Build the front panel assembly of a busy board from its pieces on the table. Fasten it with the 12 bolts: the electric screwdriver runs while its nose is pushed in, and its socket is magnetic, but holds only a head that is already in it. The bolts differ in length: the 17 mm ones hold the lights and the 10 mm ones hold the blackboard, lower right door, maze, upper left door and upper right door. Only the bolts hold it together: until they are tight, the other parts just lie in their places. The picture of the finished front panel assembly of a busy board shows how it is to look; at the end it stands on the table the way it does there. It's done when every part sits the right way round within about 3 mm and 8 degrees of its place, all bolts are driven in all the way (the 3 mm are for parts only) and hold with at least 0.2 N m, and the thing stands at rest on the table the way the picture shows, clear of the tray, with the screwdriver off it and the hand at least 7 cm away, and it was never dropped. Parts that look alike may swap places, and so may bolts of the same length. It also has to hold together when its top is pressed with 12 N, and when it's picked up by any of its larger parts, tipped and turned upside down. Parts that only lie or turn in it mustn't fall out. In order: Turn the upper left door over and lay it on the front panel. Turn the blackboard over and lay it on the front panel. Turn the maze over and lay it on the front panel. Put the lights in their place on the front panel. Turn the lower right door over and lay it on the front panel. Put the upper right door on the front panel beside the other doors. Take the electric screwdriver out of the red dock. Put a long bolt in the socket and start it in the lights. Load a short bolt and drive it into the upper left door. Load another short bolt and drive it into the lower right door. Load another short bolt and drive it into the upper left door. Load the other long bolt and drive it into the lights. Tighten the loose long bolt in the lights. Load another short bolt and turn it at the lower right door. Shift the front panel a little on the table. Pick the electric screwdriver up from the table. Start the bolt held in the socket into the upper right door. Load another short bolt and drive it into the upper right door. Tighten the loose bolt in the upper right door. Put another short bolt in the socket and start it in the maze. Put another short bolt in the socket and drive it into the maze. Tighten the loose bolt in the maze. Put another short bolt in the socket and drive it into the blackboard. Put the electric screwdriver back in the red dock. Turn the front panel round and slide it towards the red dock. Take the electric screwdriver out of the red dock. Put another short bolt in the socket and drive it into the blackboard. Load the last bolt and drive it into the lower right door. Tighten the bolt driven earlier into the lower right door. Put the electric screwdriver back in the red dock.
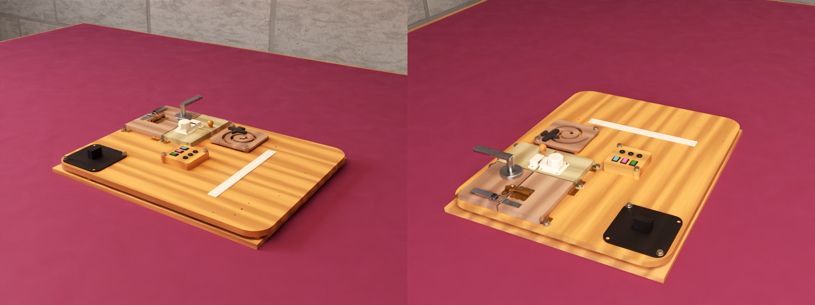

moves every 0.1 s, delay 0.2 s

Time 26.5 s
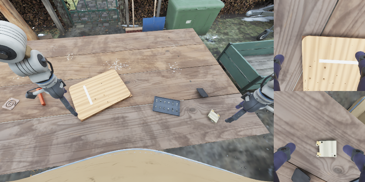C557 R611628300500600500423500436087t500448646i500552647e636534259 L420619313500600499440500580126t500575646i500426647e381521288 E500557

L500499499500500500500
hold
L500498499
hold
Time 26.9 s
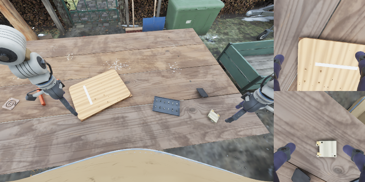C557 R611628300500600500423500436087t500448646i500552647e636534259 L418621313500600500436500577126t500575646i500426647e380522287 E500557

hold
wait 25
R499499499500501500500i500499500
R498499499500505501500
R496500499500512502500t500502500i500501500
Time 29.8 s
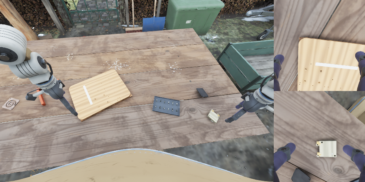C557 R611628300500600500423500436087t500448646i500552647e635534259 L418621313500600500436500577126t500575646i500426647e380522287 E500557

R494502499499520503500t500508500i500491500
R492503499499528504500t500516500i500479499
R491504499499534505500t500525497i500464494
R491504500498536505500t500526495i500464491e499501502
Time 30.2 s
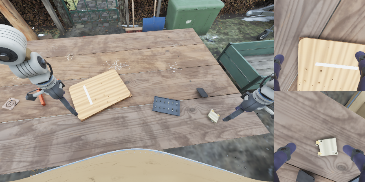C557 R610629300498600500413498450083t500450646i500550647e635534259 L418621313500600500436500577126t500575646i500426647e380522287 E500557

R490505500497537505500t500493501i500510501
R490505500496537506500t500488502i500519504
R490505499495538506500t500485502i500522504
R490505499495536505500t500498500i500507501
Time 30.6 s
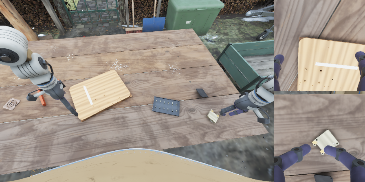C557 R606632301491600500400491501027t500474644i500518642e635537259 L418622313500600500436500577126t500575646i500426647e380523288 E500557

R490507500495534505500
R491508500496529504500t500501500i500498500
R493510499497520503500t500504500i500492499
R494511499498512502500t500508499i500486498
